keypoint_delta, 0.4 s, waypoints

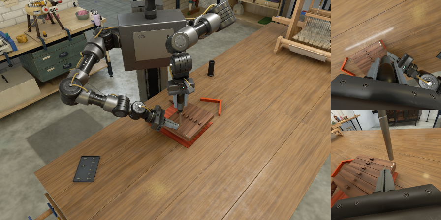R 27 889 883, 88 46 -7, -9 2 -100, 2. L 48 724 857, 0 100 0, -98 0 -17, 35. Base. Camera 1008, -2 66 75, 100 3 0

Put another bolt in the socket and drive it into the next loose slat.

R453529446519425543527425552 L454488499510501501490501498 B500500500
